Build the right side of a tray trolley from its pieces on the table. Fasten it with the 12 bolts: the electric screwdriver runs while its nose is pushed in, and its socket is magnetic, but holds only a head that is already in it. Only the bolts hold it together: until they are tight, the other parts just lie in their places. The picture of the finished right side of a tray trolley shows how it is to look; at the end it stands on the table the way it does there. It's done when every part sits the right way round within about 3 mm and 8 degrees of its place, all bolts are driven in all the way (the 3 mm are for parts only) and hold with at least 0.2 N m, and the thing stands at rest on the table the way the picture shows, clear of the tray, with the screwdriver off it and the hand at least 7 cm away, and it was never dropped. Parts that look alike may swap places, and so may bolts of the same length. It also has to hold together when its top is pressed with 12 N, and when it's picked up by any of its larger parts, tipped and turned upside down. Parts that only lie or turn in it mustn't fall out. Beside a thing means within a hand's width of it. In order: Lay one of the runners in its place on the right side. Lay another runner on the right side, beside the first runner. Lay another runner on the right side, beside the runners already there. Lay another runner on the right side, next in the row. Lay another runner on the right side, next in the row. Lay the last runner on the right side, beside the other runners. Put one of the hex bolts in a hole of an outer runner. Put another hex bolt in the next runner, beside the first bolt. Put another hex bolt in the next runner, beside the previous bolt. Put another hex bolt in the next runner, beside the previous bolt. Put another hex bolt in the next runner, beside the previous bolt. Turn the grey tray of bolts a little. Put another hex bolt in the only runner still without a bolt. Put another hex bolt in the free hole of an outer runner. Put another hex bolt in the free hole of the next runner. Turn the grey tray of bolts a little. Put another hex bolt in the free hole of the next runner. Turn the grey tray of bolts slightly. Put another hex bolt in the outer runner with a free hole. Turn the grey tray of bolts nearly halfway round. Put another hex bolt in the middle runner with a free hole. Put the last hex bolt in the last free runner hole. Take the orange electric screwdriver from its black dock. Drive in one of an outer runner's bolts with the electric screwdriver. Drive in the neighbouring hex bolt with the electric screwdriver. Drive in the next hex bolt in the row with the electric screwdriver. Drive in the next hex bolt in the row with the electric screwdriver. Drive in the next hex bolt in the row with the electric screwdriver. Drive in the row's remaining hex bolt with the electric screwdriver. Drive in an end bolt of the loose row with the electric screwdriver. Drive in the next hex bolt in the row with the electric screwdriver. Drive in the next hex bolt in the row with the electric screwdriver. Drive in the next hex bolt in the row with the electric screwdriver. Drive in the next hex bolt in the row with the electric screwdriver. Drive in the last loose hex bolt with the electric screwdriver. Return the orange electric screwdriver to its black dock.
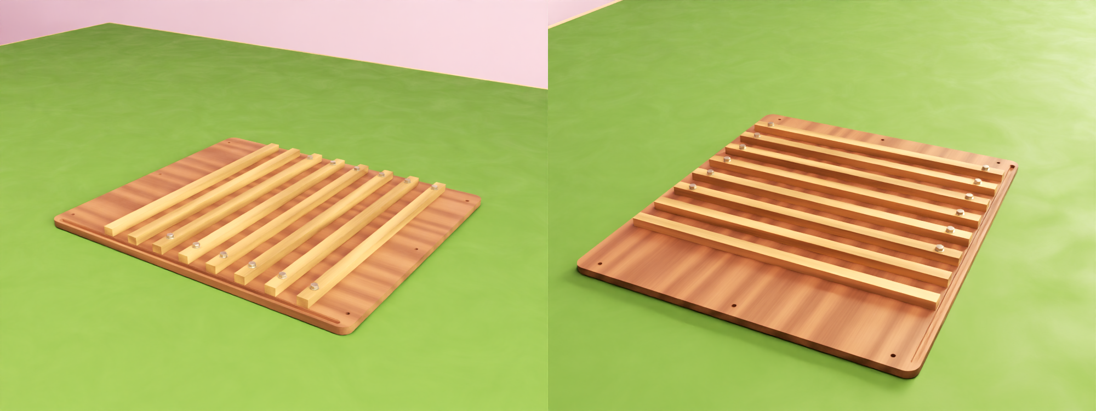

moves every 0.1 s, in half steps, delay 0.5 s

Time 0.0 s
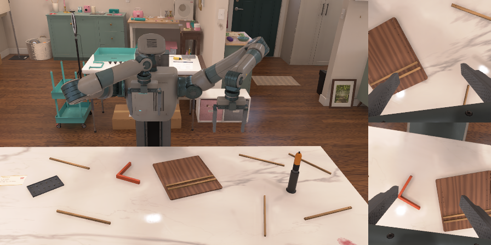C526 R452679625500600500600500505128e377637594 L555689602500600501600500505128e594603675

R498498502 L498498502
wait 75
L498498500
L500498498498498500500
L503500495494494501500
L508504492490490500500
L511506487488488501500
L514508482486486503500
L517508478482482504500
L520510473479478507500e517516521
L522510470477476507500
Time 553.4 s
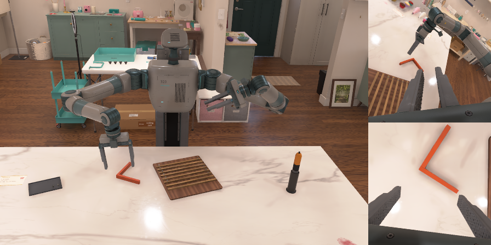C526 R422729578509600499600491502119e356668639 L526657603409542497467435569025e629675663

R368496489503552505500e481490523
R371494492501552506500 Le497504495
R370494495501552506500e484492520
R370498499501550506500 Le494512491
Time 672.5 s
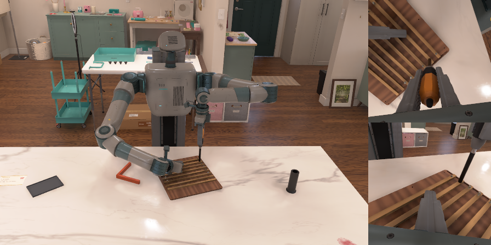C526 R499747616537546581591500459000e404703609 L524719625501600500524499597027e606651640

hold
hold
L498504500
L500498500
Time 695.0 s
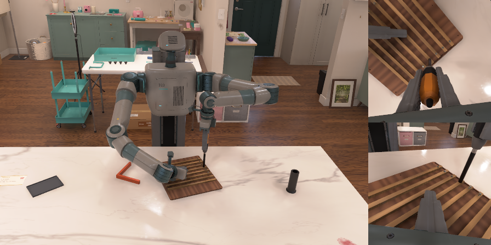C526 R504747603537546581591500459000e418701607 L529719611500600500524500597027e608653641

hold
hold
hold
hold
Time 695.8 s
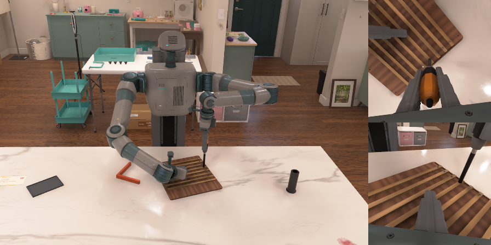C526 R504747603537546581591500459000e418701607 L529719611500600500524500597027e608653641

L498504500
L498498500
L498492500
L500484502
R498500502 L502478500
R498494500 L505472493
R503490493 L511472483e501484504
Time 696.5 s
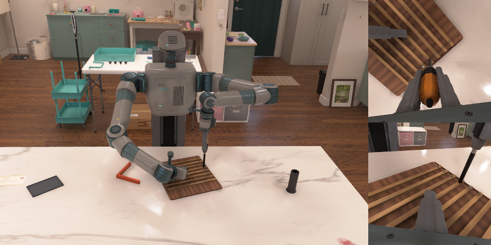C526 R504747603537546581591500459000e418701607 L529719611500600500524500597027e608653641

R509486475 L519480473
R513490466 L525486468
R511502469 L524492470
R506510482 L516494478
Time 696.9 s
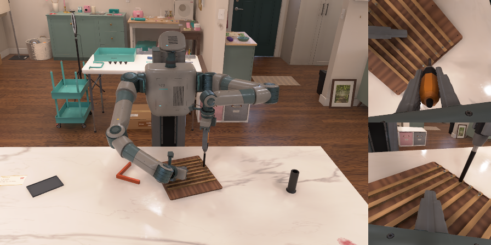C526 R504747603537546581591500459000e418701607 L529717611500600500524500597027e609652642

R503514493 L506494488
R498510498
L498496502
R498506502
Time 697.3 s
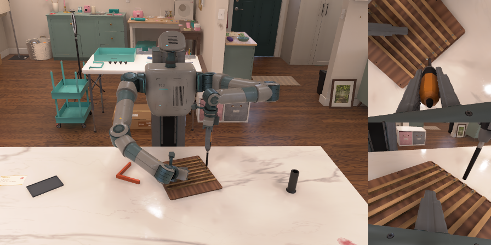C526 R506745598537546581591500459000e423699606 L533714606500600500524500597027e609650643

hold
hold
hold
hold
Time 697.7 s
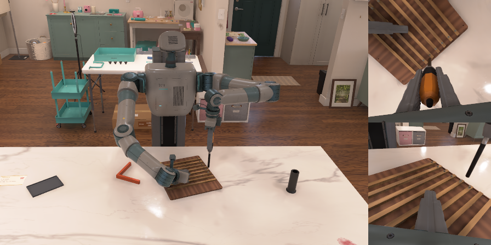C526 R506747596537546581591500459000e427699606 L535713604500600500524500597027e610650643

hold
hold
hold
hold
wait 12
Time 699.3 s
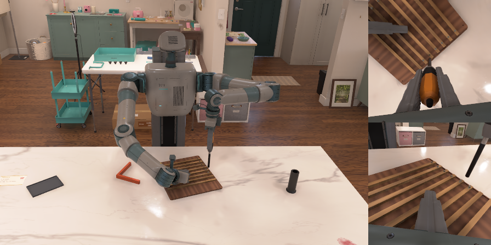C526 R506747596537546581591500459000e428699606 L535713604500600500524500597027e610650643

hold
L496498501
L492500502
L487502505
L487504505
L486504503
L488504503
L490504502
L495504503
L497506503
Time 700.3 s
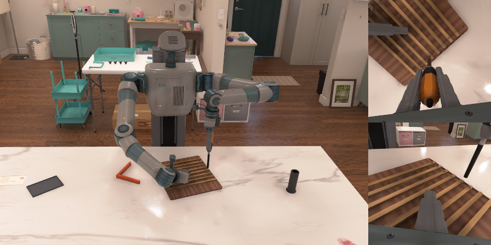C526 R506747596537546581591500459000e428699606 L533714604500600500524500597027e609651643

L498506502
L498504500
L498502500
L498504500
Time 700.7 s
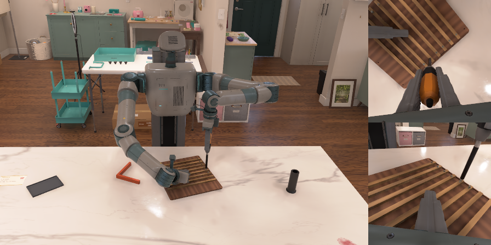C526 R506747596537546581591500459000e428699606 L532715604500600500524500597027e608651641

hold
L498506502
L498506502
L500506502
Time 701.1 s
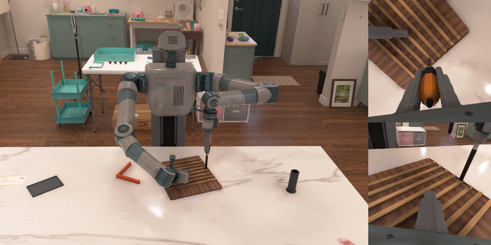C526 R506747596537546581591500459000e428699606 L532716604500600500524500597027e608652641

L500506500
L500504500
L498506500
hold
L498506500
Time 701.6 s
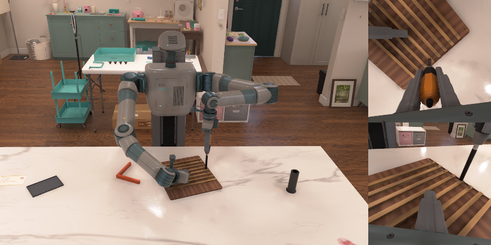C526 R506747596537546581591500459000e428699606 L532717604500600500524500597027e608652641

L498508500
hold
hold
L498506500
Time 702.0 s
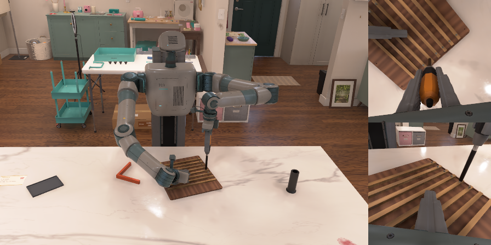C526 R506747596537546581591500459000e428699606 L532717604500600500524500597027e608653641

hold
hold
hold
L498506500
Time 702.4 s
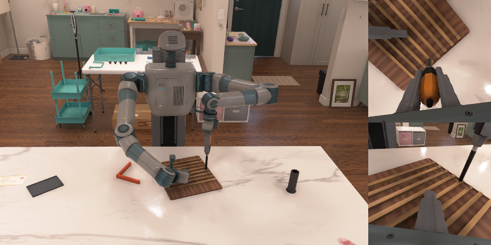C526 R506747596537546581591500459000e428699606 L532718605500600500524500597027e608653641

hold
hold
L498506500
hold
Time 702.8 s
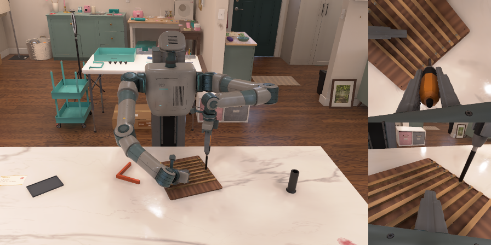C526 R506747596537546581591500459000e428699606 L532718605500600500524500597027e608653641

hold
L498506500
hold
L498508500
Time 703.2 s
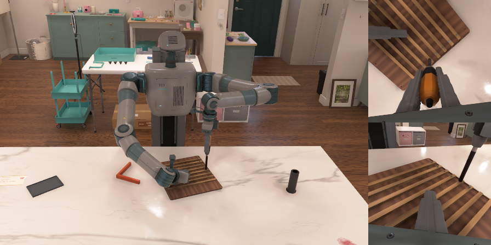C526 R506747596537546581591500459000e428699606 L532718605500600500524500597027e608653641

hold
hold
hold
hold
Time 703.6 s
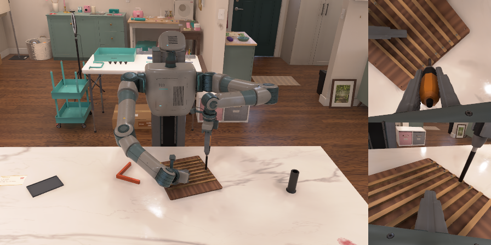C526 R506747596537546581591500459000e428699606 L532718605500600500524500597027e608653641

hold
hold
L500506500
hold
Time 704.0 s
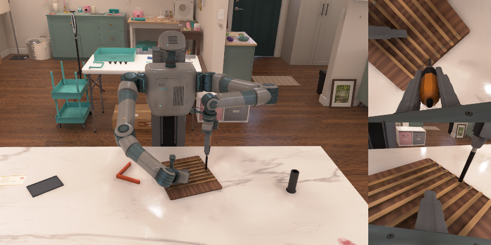C526 R506747596537546581591500459000e428699606 L532719605500600500524500597027e608653641

L498508500
hold
L498508500
hold
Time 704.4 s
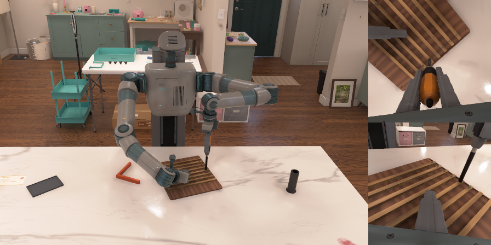C526 R506747596537546581591500459000e428699606 L532719605500600500524500597027e608653641

hold
L498508500
hold
hold
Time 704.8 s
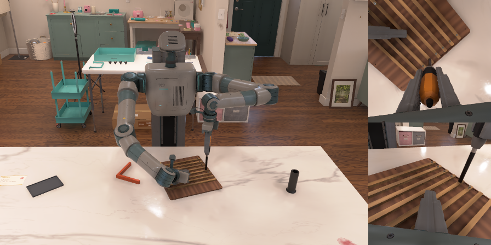C526 R506747596537546581591500459000e428699606 L532719605500600500524500597027e608654641

hold
L498508500
hold
hold
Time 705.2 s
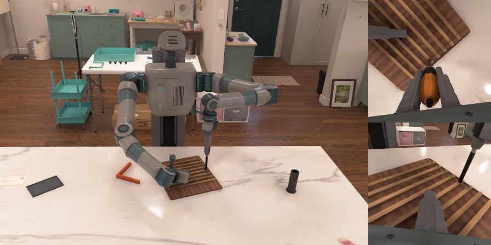C526 R506747596537546581591500459000e428699606 L532719605500600500524500597027e608654641

hold
hold
hold
hold
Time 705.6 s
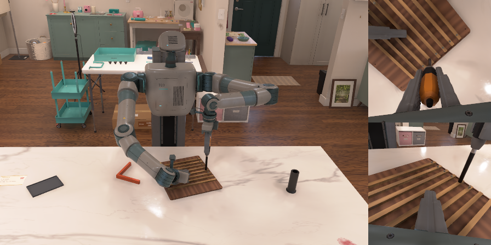C526 R506747596537546581591500459000e428699606 L532719605500600500524500597027e608654641

hold
hold
L498506500
L498502500
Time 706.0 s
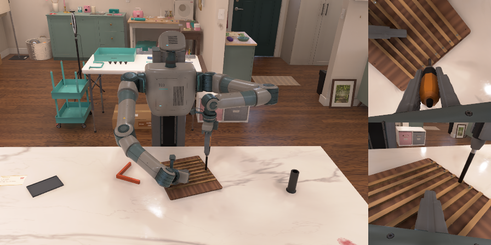C526 R506747596537546581591500459000e428699606 L532719605500600500524500597027e608654641

L498496498
L498486498
R498504502 L500480498
R498500500 L503476493
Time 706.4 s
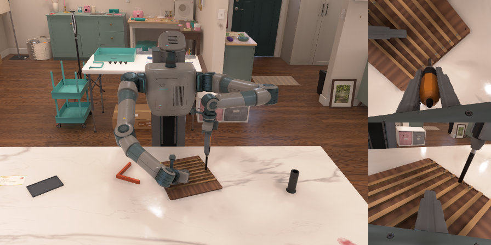C526 R506747596537546581591500459000e428699606 L532719605500600500524500597027e608654641

R500494498 L507474486
R507490484 L517480478e501490504
R513488468 L524486470
R513496468 L526490470
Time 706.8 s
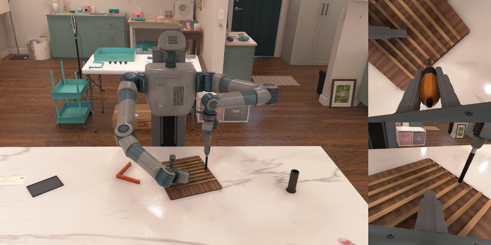C526 R506747596537546581591500459000e428699606 L532718604500600501524499597027e608653641

R510504479 L519494475
R503510493 L509494486
R498510500
L498496500
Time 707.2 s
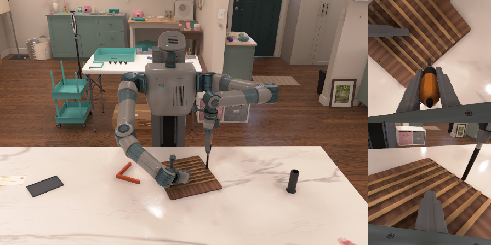C526 R507746595537546581591500459000e429699606 L533715602500600500525500597027e608652642

hold
hold
hold
hold
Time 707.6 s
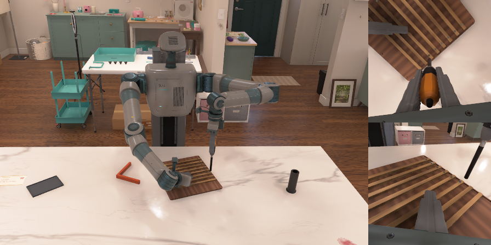C526 R509747590537546581591500459000e441697607 L537714597500600500524500597027e609651642

hold
hold
hold
hold
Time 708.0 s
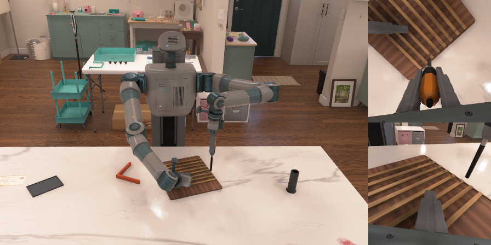C526 R509747590537546581591500459000e442697607 L537714597500600500524500597027e609651642

hold
hold
hold
hold
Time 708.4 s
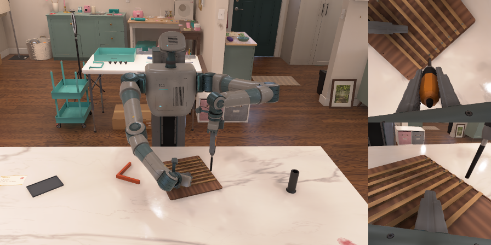C526 R509747590537546581591500459000e442697607 L537714597500600500524500597027e609651642

hold
hold
hold
hold
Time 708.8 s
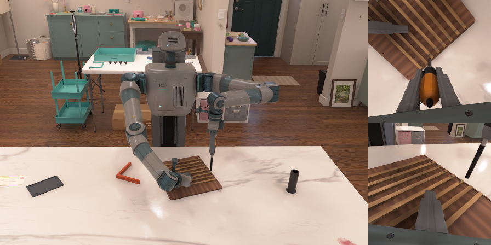C526 R509747590537546581591500459000e442697607 L537714597500600500524500597027e609651642

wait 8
L495498503
L491498504
L487498505
L484500504
L484504504
L488506503
L491504504
L495502503
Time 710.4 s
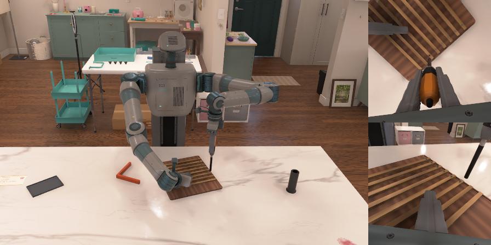C526 R509747590537546581591500459000e442697607 L537714597500600500524500597027e609651642

L497502503
L498504500
L498504500
L498502500
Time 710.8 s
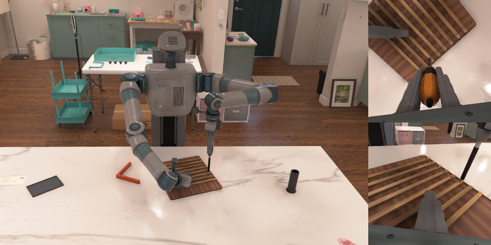C526 R509747590537546581591500459000e442697607 L534715597500600500524500597027e607652641

L498502500
L498504502
hold
L498506502
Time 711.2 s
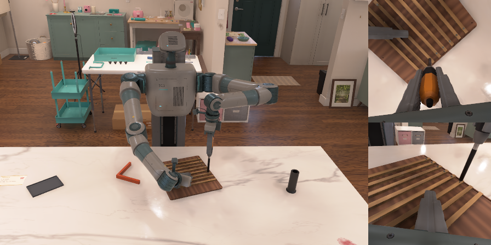C526 R509747590537546581591500459000e442697607 L534717598500600500524500597027e607652641

hold
hold
L498506502
hold
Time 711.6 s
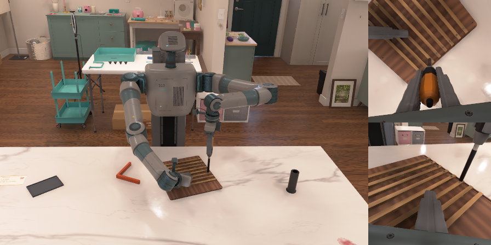C526 R509747590537546581591500459000e442697607 L534717598500600500524500597027e607653640

L498508502
L500508502
L502510500
L502510500
hold
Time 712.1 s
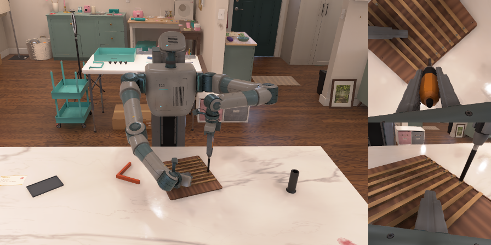C526 R509747590537546581591500459000e442697607 L534717598500600500524500597027e607653640

hold
hold
L498506500
hold
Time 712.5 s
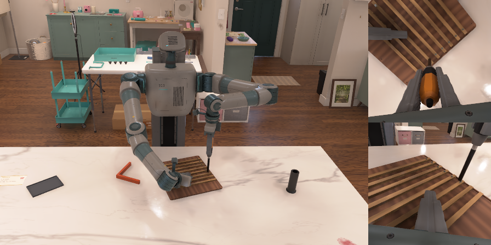C526 R509747590537546581591500459000e442697607 L534717598500600501524499597027e607653640

hold
L500508500
hold
L498508500
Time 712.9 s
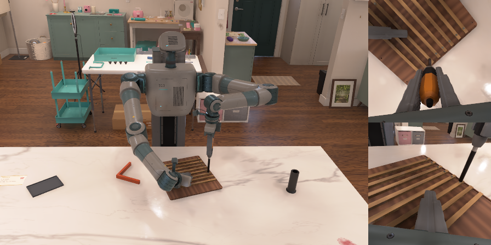C526 R509747590537546581591500459000e442697607 L534718598500600500524500597027e607653640

hold
hold
hold
hold
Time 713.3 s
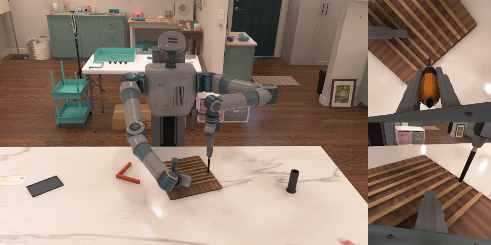C526 R509747590537546581591500459000e442697607 L534718598500600500524500597027e607654640

hold
hold
hold
L500506500
